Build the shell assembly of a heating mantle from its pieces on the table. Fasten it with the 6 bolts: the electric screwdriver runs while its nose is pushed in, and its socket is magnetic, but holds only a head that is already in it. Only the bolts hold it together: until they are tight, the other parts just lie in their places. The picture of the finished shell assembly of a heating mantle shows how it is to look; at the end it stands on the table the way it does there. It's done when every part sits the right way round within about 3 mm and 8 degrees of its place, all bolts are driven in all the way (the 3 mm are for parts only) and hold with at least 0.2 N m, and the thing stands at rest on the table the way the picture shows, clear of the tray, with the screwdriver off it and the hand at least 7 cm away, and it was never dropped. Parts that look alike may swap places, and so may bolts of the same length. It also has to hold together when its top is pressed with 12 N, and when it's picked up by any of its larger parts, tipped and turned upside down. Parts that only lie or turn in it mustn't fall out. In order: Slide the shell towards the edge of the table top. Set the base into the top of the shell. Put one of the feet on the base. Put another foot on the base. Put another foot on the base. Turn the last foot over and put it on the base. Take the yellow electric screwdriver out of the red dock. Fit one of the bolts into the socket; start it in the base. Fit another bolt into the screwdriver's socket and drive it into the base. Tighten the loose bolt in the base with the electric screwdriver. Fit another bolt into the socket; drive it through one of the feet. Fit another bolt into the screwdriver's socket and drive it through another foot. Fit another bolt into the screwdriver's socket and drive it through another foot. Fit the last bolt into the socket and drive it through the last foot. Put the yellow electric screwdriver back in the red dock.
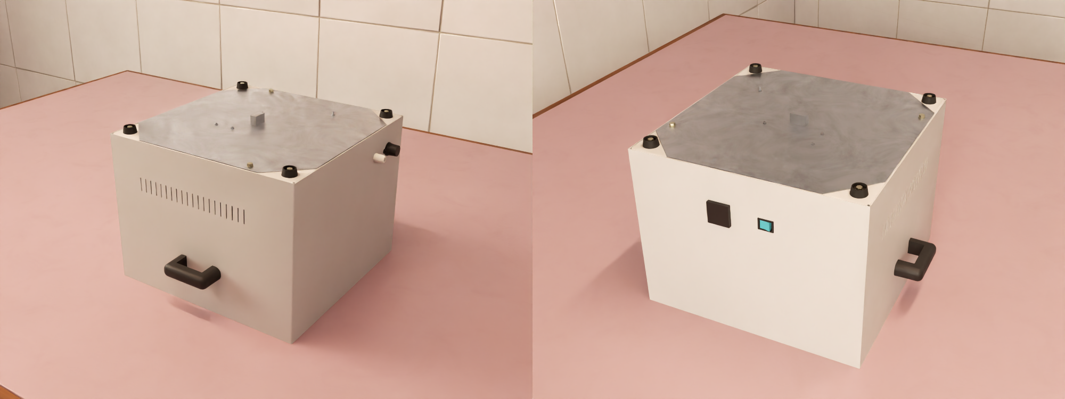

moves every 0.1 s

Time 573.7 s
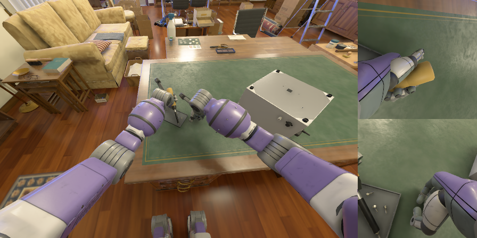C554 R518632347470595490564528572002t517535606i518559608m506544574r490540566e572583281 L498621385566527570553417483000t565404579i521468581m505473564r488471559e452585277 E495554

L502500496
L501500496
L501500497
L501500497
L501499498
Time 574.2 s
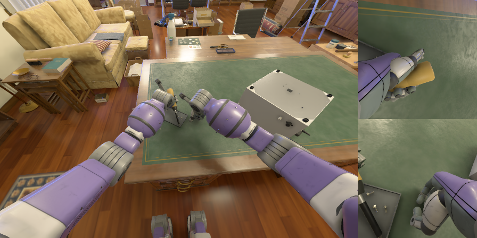C554 R518632347470595490564528572002t517535606i518559608m506544574r490540566e572583280 L499621383566527570553417483000t565404579i521468581m505473564r488471559e451586276 E495554

hold
hold
hold
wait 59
L502499499501502497500
L502499499502504493500
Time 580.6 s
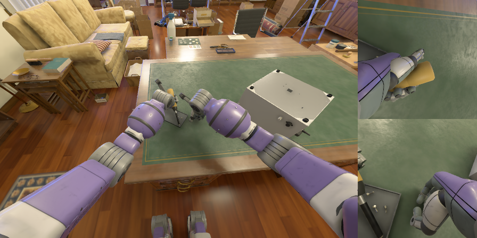C554 R518632347470595490564528572002t517535606i518559608m506544574r490540566e572583280 L499621382567525570551416482000t565404579i521468581m505473564r488471559e451586276 E495554

L501500499501503494500
L501500498500502497500
L501499498501502496500
L502499500502504493500e491500500
L501498499502503494500
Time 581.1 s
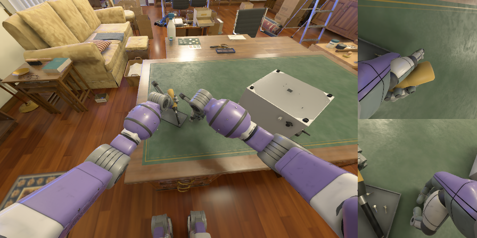C554 R518632347470595490564528572002t517535606i518559608m506544574r490540566e572583280 L500620382573516566540411477000t565404579i521468581m505473564r488471559e448586275 E495554

L500499498501501497500
L501499498501502496500
L502500500501504493500
L500500499501503494500
L500499498501501497500
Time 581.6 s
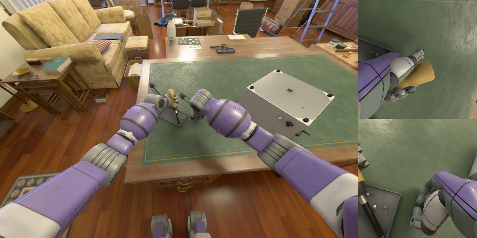C554 R519632347470595490564528572002t517535606i518559608m506544574r490540566e572583280 L501619382578508563530408474000t565404579i521468581m505473564r488471559e446586275 E495554

hold
L500500498
L500501498
hold
hold
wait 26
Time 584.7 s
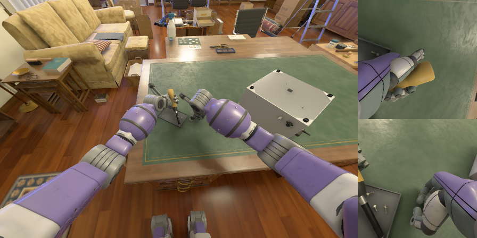C554 R519632347470595490564528572002t517535606i518559608m506544574r490540566e572583280 L501619381578507562530408473000t565404579i521468581m505473564r488471559e446587275 E495554

hold
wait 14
L500499498501501498500
L499499499501503493500
L498499499501503493500
L498499498
